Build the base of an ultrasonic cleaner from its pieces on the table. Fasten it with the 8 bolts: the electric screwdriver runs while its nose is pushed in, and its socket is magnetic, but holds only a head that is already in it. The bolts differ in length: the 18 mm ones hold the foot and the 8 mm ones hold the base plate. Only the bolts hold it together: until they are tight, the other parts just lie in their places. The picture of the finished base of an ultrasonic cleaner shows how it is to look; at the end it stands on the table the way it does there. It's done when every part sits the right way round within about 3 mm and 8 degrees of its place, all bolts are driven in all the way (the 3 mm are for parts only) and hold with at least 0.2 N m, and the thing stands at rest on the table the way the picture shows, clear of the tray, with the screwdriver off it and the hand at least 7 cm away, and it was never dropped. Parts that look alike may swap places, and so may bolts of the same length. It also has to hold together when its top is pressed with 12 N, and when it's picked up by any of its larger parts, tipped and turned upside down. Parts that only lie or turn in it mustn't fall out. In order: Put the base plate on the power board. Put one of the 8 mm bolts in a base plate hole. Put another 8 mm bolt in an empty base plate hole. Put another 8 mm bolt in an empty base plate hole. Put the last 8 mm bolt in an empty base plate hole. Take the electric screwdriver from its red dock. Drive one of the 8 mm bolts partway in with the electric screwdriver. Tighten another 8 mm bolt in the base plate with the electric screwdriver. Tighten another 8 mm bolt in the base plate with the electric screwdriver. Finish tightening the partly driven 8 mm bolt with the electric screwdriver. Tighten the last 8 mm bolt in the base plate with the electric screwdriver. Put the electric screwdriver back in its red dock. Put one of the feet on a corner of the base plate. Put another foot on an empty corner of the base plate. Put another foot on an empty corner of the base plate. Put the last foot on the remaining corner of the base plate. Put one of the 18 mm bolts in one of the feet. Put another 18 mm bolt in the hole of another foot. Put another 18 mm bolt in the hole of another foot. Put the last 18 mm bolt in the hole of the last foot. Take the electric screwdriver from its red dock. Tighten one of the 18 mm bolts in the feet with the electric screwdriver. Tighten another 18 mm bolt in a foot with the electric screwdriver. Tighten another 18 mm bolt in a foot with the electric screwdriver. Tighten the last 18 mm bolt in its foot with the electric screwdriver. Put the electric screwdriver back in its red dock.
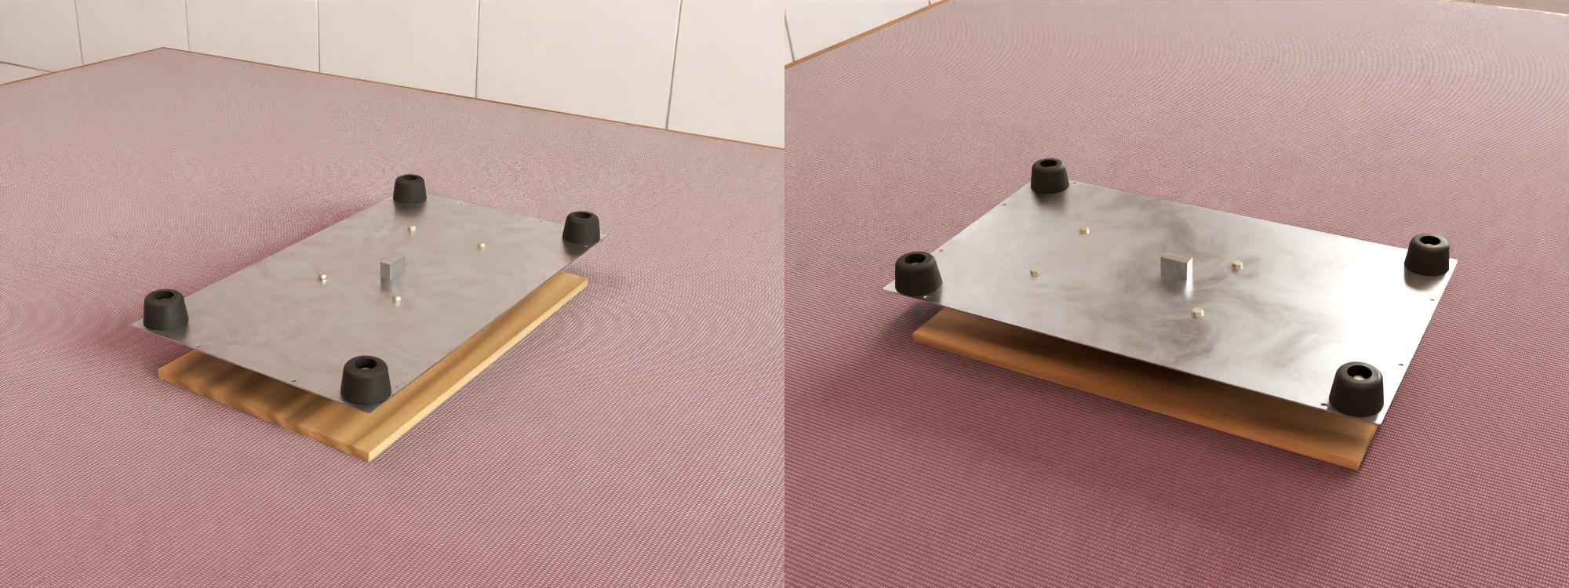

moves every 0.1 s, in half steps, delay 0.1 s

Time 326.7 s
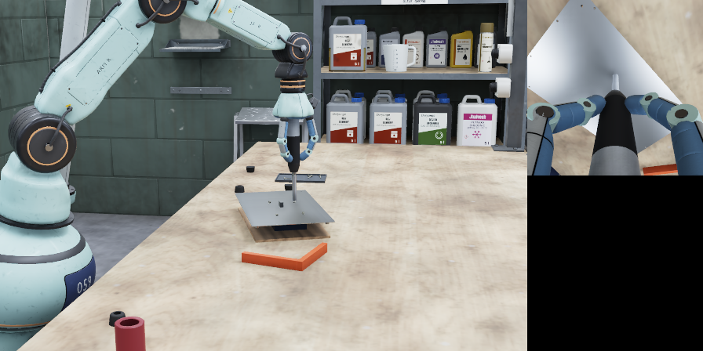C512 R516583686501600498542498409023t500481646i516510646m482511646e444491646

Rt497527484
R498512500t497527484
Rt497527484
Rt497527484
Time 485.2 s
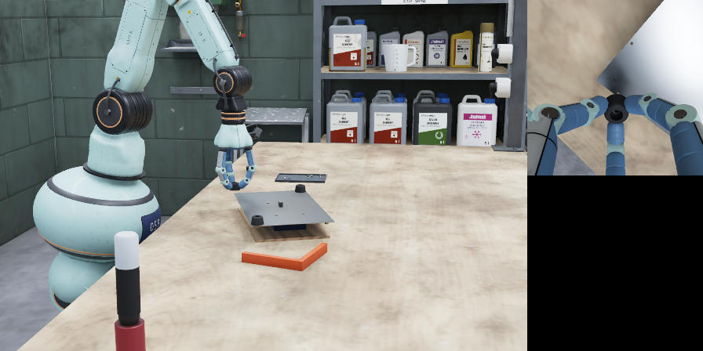C512 R479603703499600499534499406019t500484646i516510646m485509647e433472729

hold
Ri494497497
hold
R502502504
R506504508
R513508515
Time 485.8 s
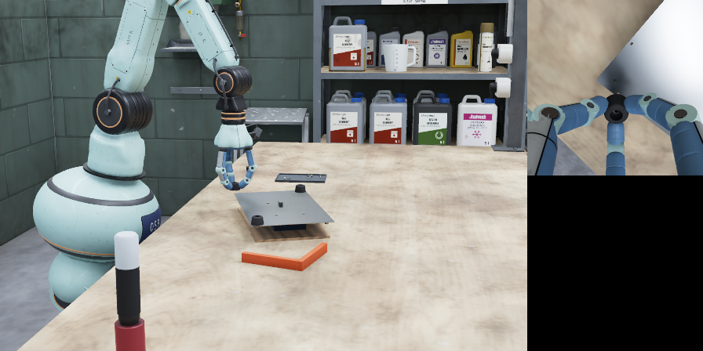C512 R480603703499600499534499406019t500484646i516510646m485509647e434472729

R517510519
R515512517
R509514514
R504512506
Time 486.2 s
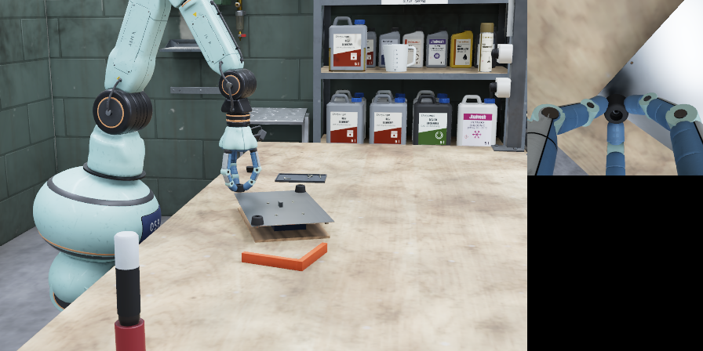C512 R483606707499600499534499406019t500484646i516510646m485509647e437473728

R502508500
R500506500
R500504500
hold
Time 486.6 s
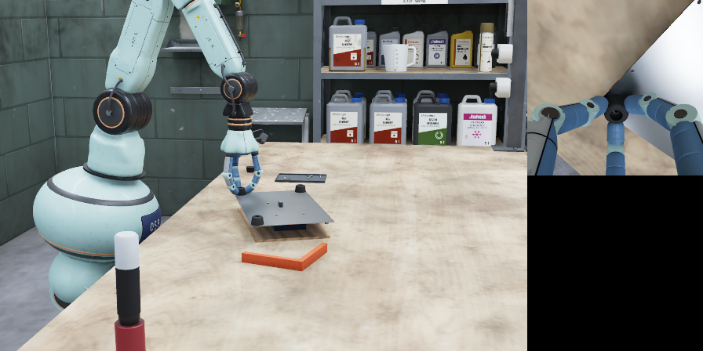C512 R483608707499600499534499406019t500484646i516510646m485510647e438474728

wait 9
Rt500503498i496498498m505497498
Rt500501500i499499500m501499500
Rt500499500i501501500m499501500
Rt500497500i503502500m497502500
Rt500494500i505503500m495503500
Rt500486500i511506500m489506500
Rt500489500i508504500m491504500
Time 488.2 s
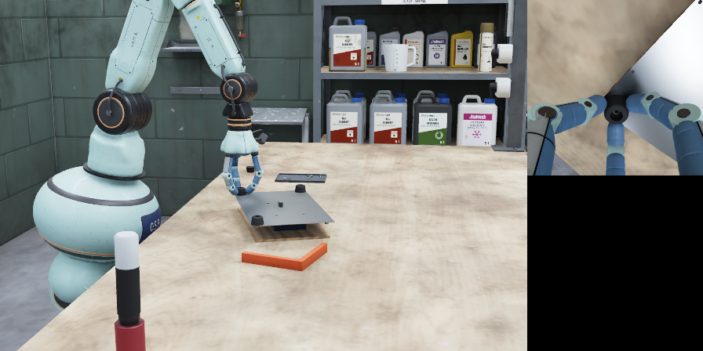C512 R483608707499600499534499406028t500479646i519512646m481512647e438474728

Ri505502500m494503500
hold
hold
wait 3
R500494500
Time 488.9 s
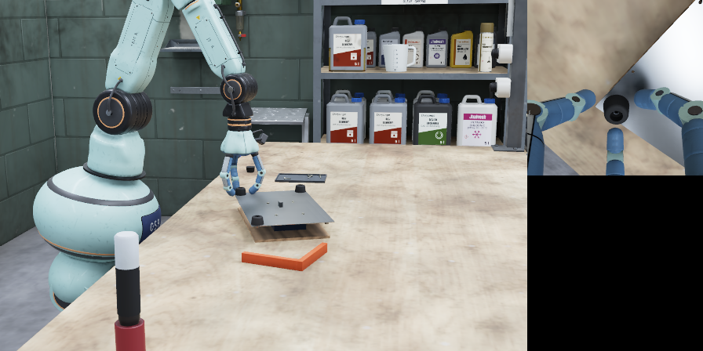C512 R483608707499600499534499406044t500470646i526515646m474515647e438474728

R500488500
R500478502
R500470502
R500464500
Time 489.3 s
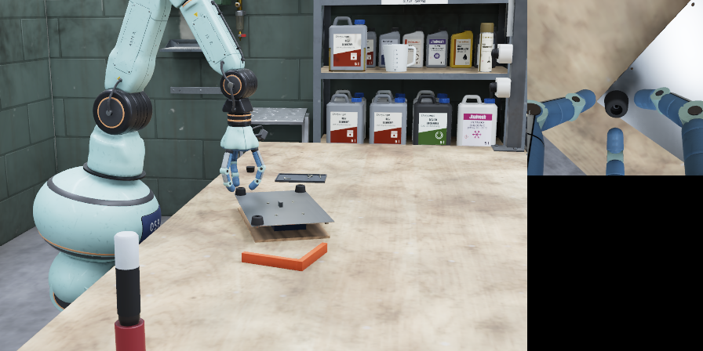C512 R483603707499600499534499406044t500470646i526515646m474515647e434472730

R498466498
R500476500
R500486500
hold
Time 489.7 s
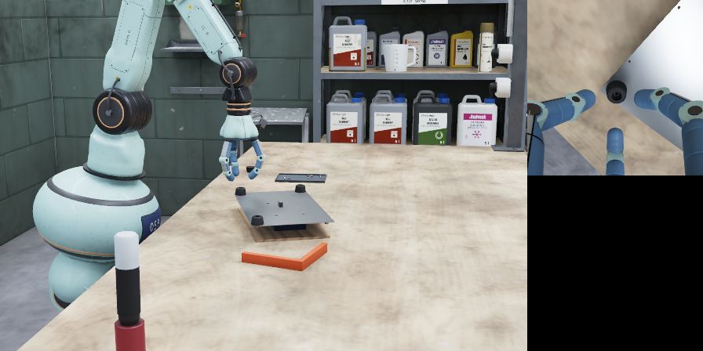C512 R483598707499600499534499406044t500470646i526515646m474515647e429471731

R500498500
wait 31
R502500502
R504500510
R507502522
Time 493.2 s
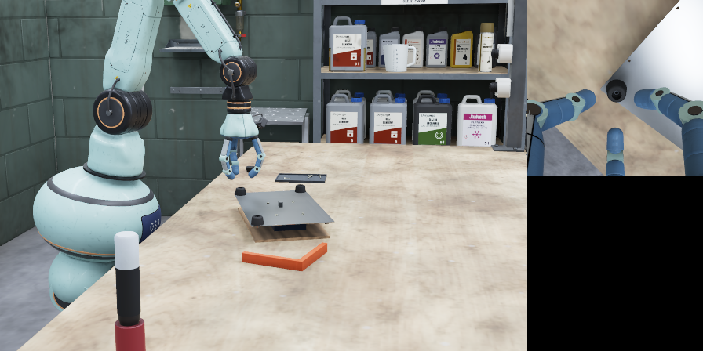C512 R483597708499600499534499406044t500470646i526515646m474515647e429471731

R512502542
R517504559
R519506577
R518508587
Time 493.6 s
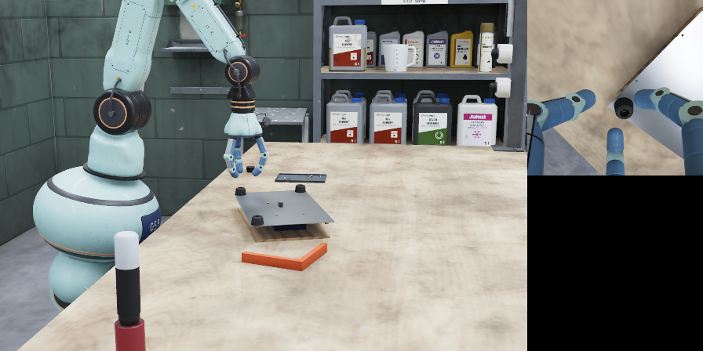C512 R486598718499600498534499406044t500470646i526515646m474515647e430471732

R510508594
R502508596
R494510598
R492510594
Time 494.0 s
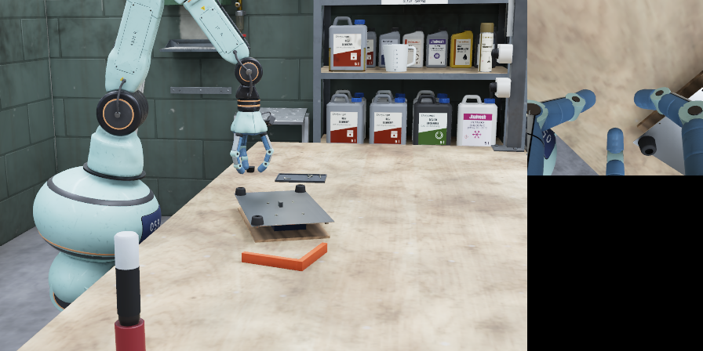C512 R488600738500600498534498406044t500470646i526515646m474515647e432471734

R490510597
R490510595
R494512596
R498512594
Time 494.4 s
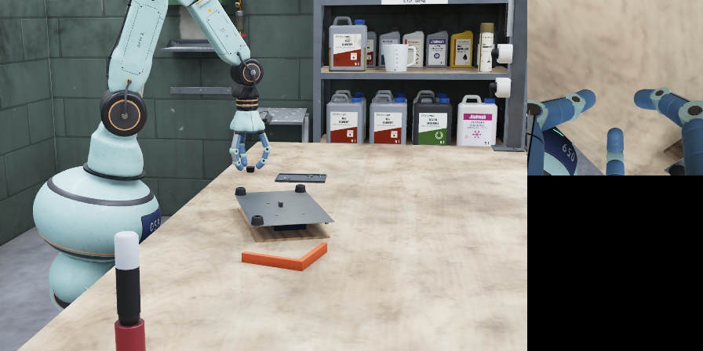C512 R487602759500600498534498406044t500470646i526515646m474515647e437473738

R502512594
R504512596504500500500
R506512596
R506510598
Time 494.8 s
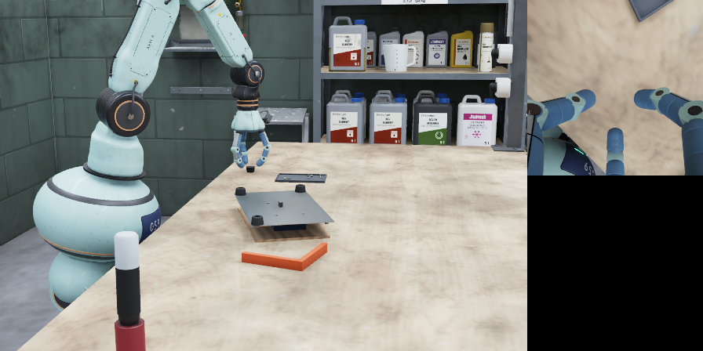C512 R487604780500600499534499406044t500470646i526515646m474515647e444476747

R504510598
R502512598
R504512596
R506510592
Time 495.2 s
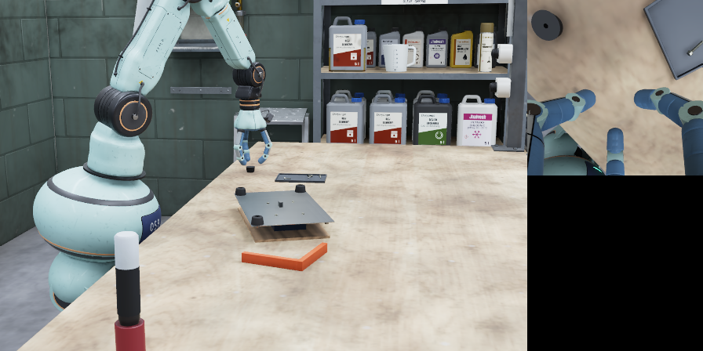C512 R488607804500600499534499406044t500470646i526515646m474515647e450481758

R504510580
R501510566
R502506546
R503502530
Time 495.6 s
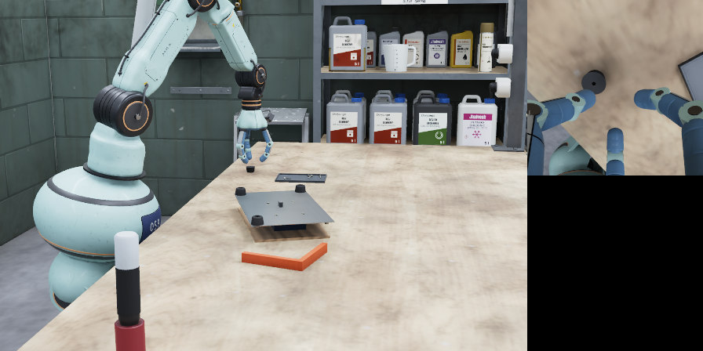C512 R489609818500600499534499406044t500470646i526515646m474515647e453486767

R503500514
hold
hold
hold
hold
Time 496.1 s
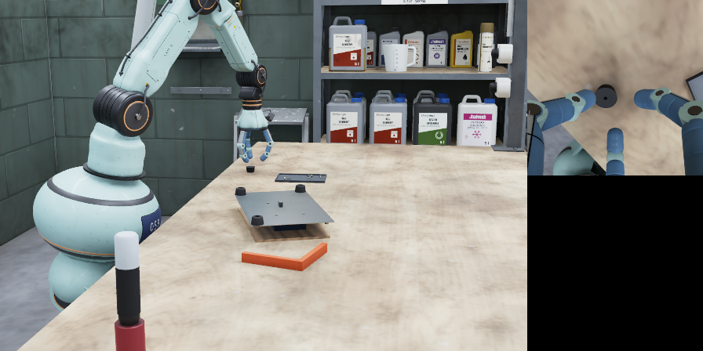C512 R489609821500600500534500406044t500470646i526515646m474515647e453487768

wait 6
Rt500503500i498499500m504498499
R498500500500494500500t500511500i490495500m511494499
R498500500500486500500t500511500m511494500
R496500498500474500500t500511500i490494500m510494500
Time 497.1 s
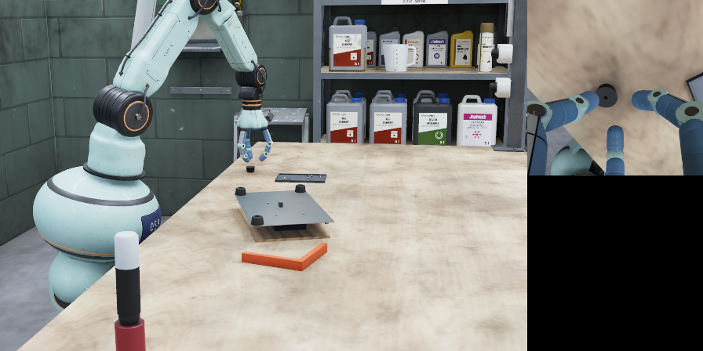C512 R489609821500600500539500408028t500478646i520512647m481511646e453486768

R494502498500462500500t500502499i498498499m502498499
R490502496500448500500t500510495i487492493m513492493
R490500496500440500500t500520489i475486483m525486483
R490500496500436500500t500528483i467481473m533481473
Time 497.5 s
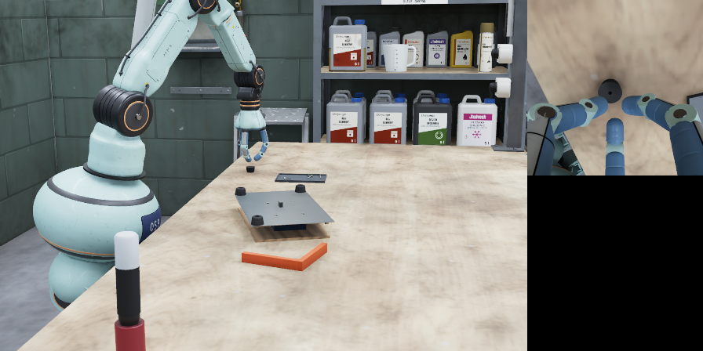C512 R487609820500600500570499428000t500490642i507504641m494503641e452486768

R490500496500434500500t500520488i476486480m524486480
R490500496500434500500
R490500494500434500500i477488482
R488500495500434500500
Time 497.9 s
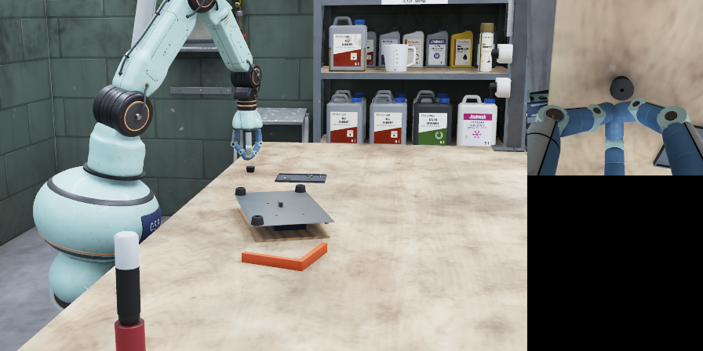C512 R485609819501600500596499471000t500493641i505502640m495502641e451485767

R488500497500436500500m523488481
R488500499500434500500t500517489i478489483m522488482
R488500499500434500500t500516490i479489484m521489483
R490502496500436500500i480489484m521489483
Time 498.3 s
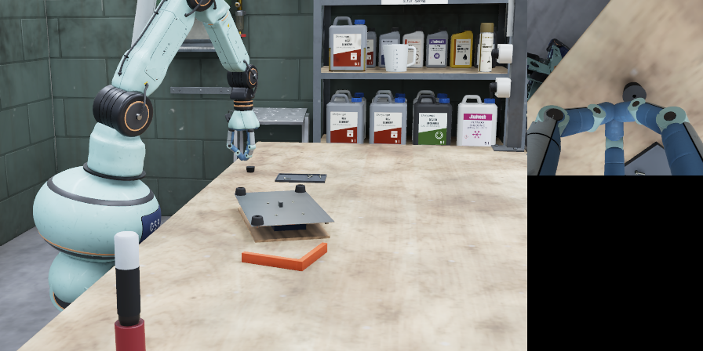C512 R482609819501600500598499521000t500493642i505502641m495502641e450484767

R490504496500442500500t500515491i480490485m520489484
R492512498500452500500i481490486m519490485
R496522500500466500500t500514492i482491487m518490487
R500528500500480500500t500513492i483491487m518491487
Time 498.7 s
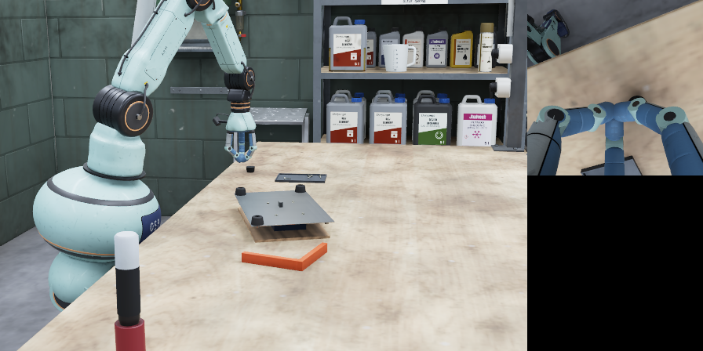C512 R481612818501600500584499554000t500493642i505502641m495502641e450485767

R500528500t500513493i484491488m517491488
R500522500500496500500t500512493i485492489m516492489
R502514500t500511494i486493490m515492490
R504508504i486493492m514493491
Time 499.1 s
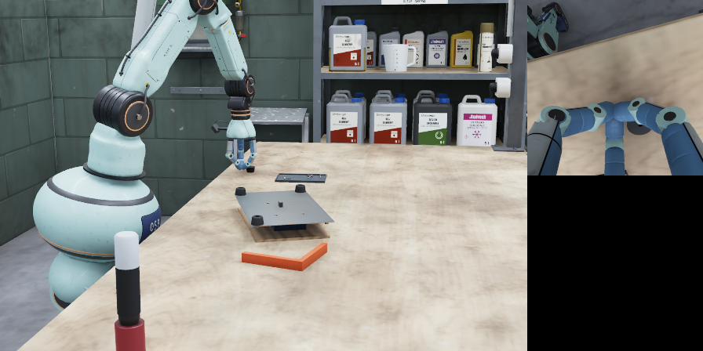C512 R481617818501600500582500558000t500493643i505502641m495502642e453487770

R508502508t500509495i488494493m513493492
R510496508m512494492
R510492508t500508497i490495494m511494494
R510492506t500507497i491496495m509495495
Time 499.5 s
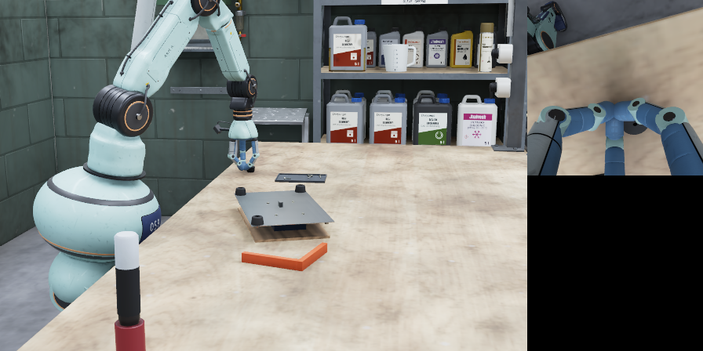C512 R483616820501600500582500558000t500492644i506503643m494503643e453488770

R510492506t500506498i492496496m508496496
R510492506t500495503i505504504m494504504
R508492508
R508494506
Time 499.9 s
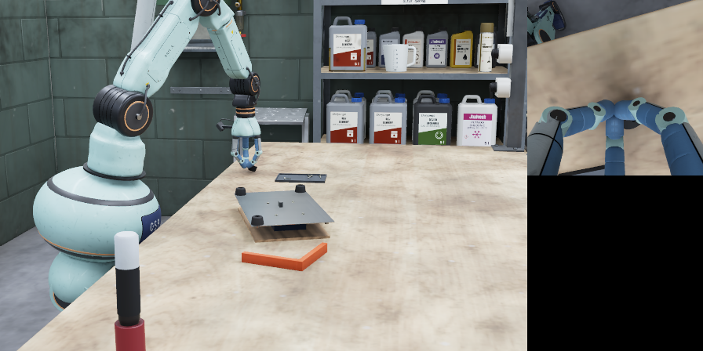C512 R485614821501600500582499558005t500489646i509505645m491505646e453488770

R508494506
R510496506t500499500m499501500
R510498508
R508502508
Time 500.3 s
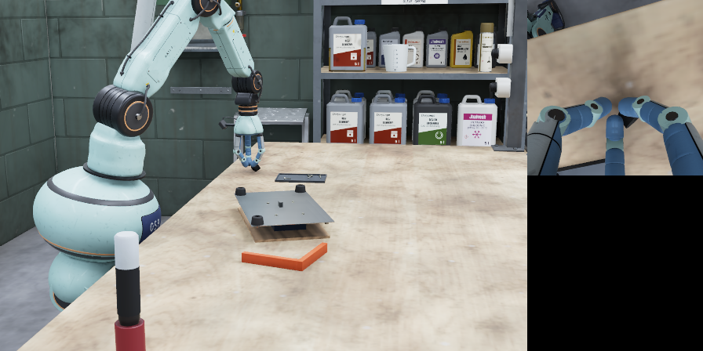C512 R487614822501600500582499558010t500487647i511506647m489506647e454488771

R508504506
R508506506
R506508504
R506510504
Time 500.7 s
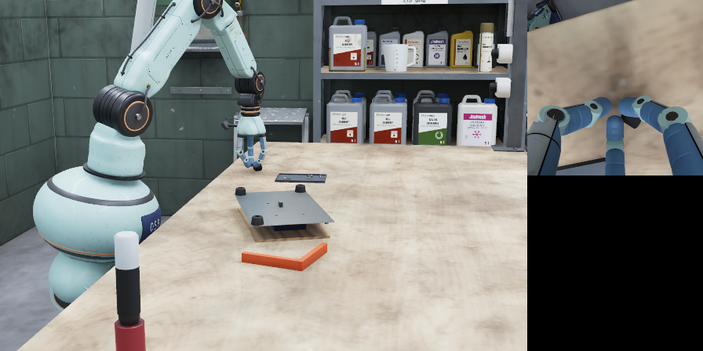C512 R488615824501600500582500558010t500487647i511506647m489507647e455490772

R506510504
R506508504
R506506506
R506500506
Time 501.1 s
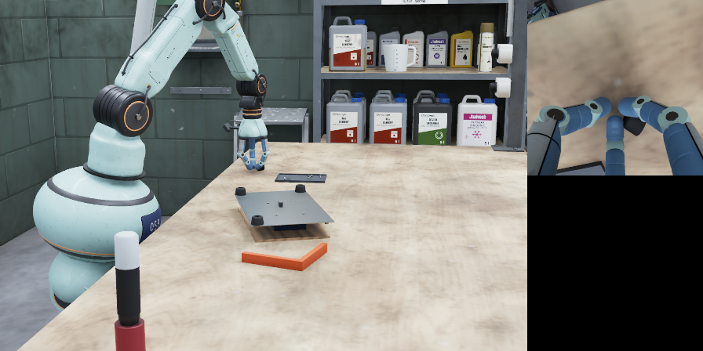C512 R490617825501600500582500558010t500487647i511506647m489507647e456491774

R508496506
R508492506
R508492506
R508492506
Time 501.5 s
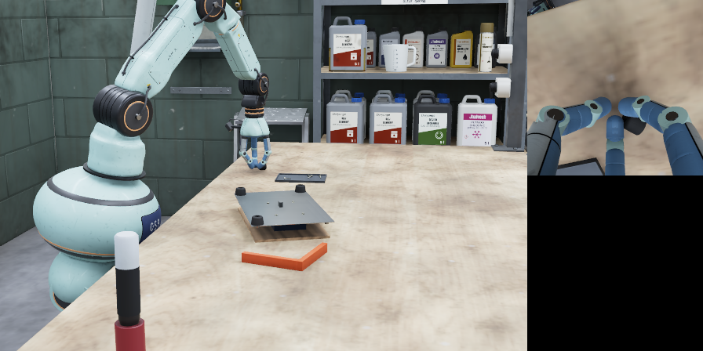C512 R492615826501600500582499558010t500487647i511506647m489507647e457492774

R510494506
R510496506
R508496508
R508496508
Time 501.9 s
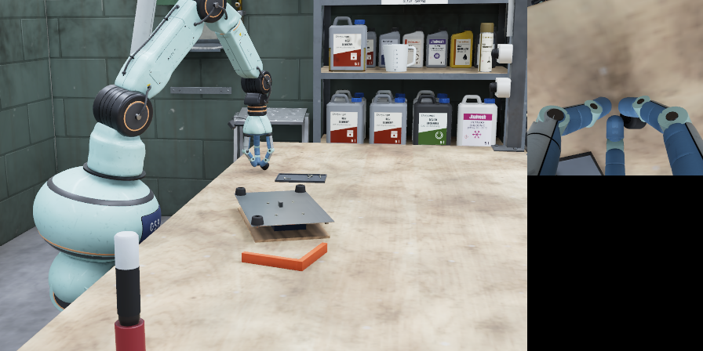C512 R494614827501600500582499558010t500487647i511506647m489507647e457492774

R508498506t500497500i504502500m497502500
R508496506t500485500i514508500m487508500
R506490504t500484500i515508500m486508500
R508486506
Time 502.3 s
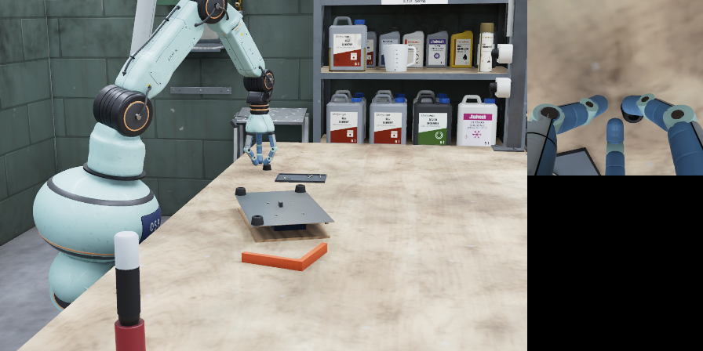C512 R495613828501600500582500558031t500475647i520512647m480512646e457492774

R512484509
R517484511t500498500
R521486513
R519490513
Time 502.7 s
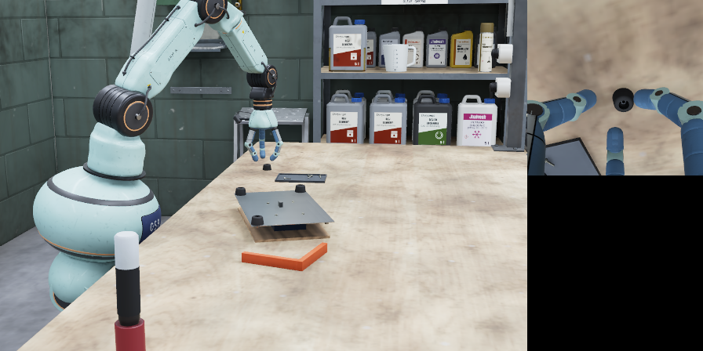C512 R499609831501600500582500558043t500470647i526515647m474515647e458493775

R515496511
hold
hold
hold
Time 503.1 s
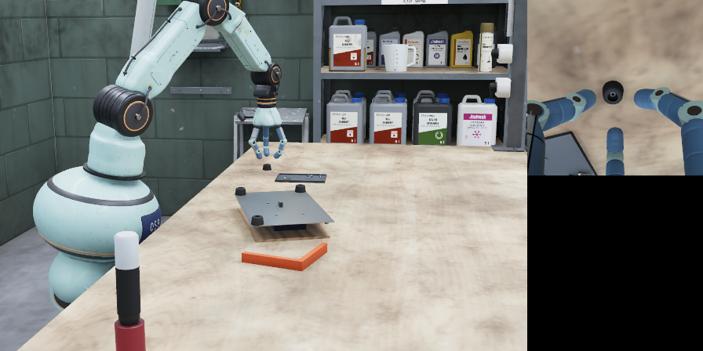C512 R501609832501600500582499558044t500470647i526515647m474515647e459494776

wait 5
R500504500
R500512500
R498524500
R496534500
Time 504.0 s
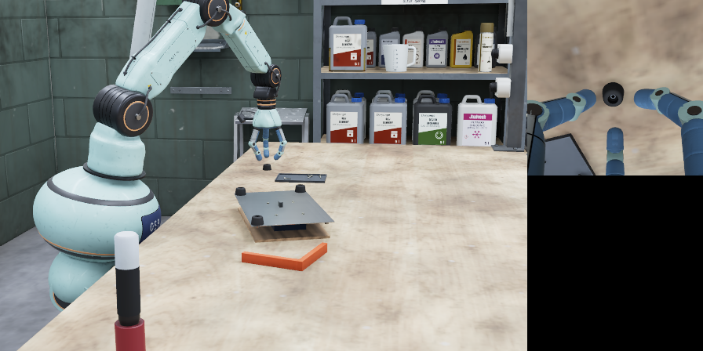C512 R500612832501600500582500558044t500470647i526515647m474515647e459495776

R496534500
R498526500
R500516500
hold
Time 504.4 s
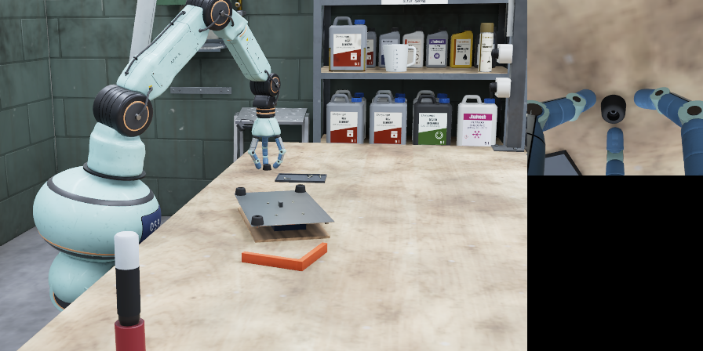C512 R500618832501600500582500558044t500470647i526515647m474515647e461498778

hold
Rt500504500i497498500m503498500
Rt500506500i495498500m504498500
Rm504498500
Rt500506500i495498500m504498500
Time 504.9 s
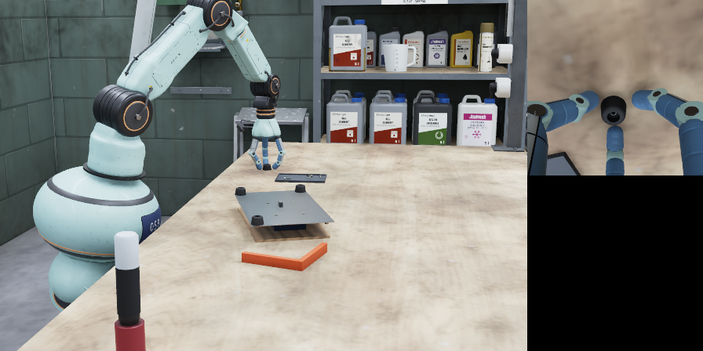C512 R500617832501600500582499558035t500475647i522513647m477513647e461498778

Rt500505500i496497500m504497500
Rt500505500i496497500m504497500
Rt500505500i496497500m504497500
Rt500505500i495497500m504498500
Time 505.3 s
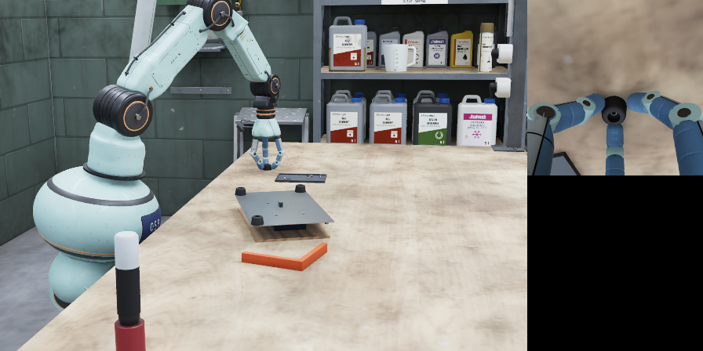C512 R500617832501600500582499558025t500481647i518510647m481510647e461498778

Rt500501500i495497500m501500500
Ri495497500
Rt500504498i497499498m504497498
Rt500508497i494497496m509495496
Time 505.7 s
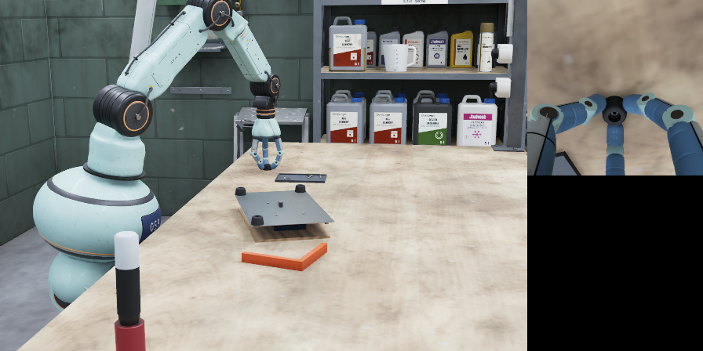C512 R500617832501600500582499558022t500481647i515508647m482511647e461498778

Ri494497496m509495496
hold
Ri494496497m508494496
hold
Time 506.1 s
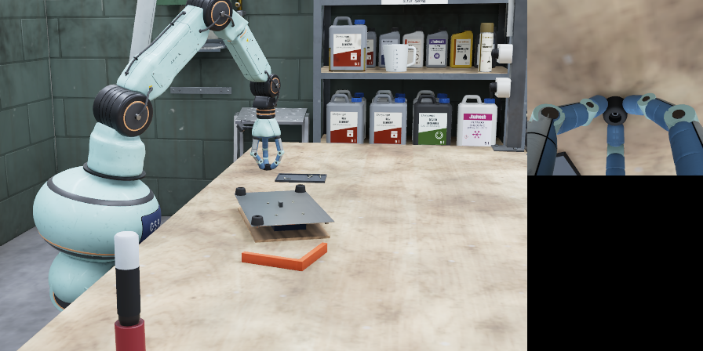C512 R500617832501600500582499558020t500483647i515509646m483510647e461498778

hold
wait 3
R500496500i493496497
R500488498
R501480488
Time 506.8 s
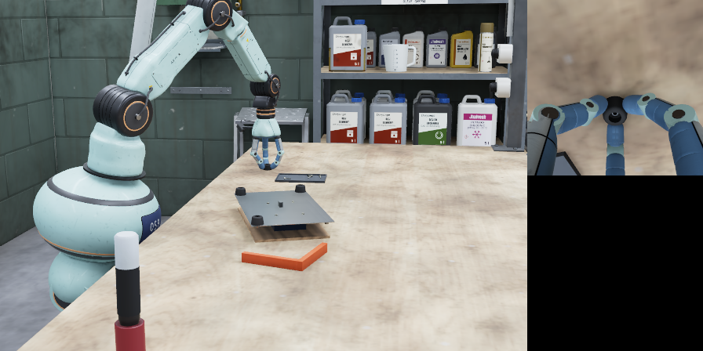C512 R500617832501600500582499558020t500483647i515509646m483510647e461497778

R503476474
R508474454
R513474433
R518478417
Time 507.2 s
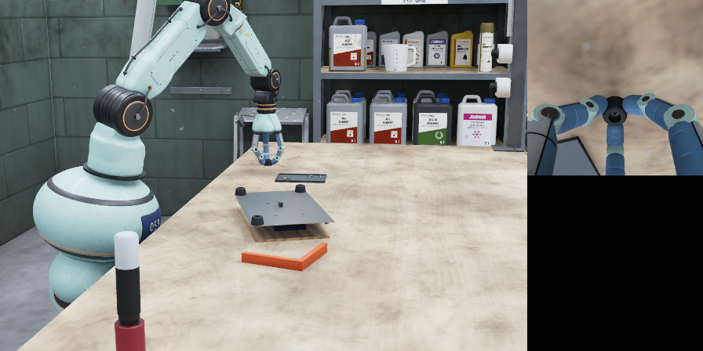C512 R501612824501600500582499558020t500483647i515509646m483510647e459492771

R522484405498500502500
R522486403
R520488409
R518488409m507494497
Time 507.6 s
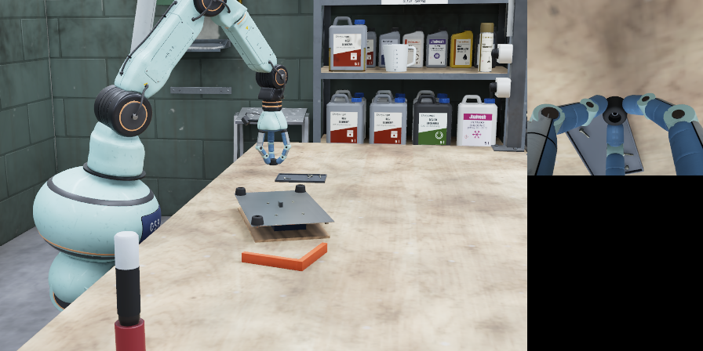C512 R506608802500600500582500558020t500483647i515509646m483510647e458486759

R518488405
R518486403
R520486403
R522488403m508495496
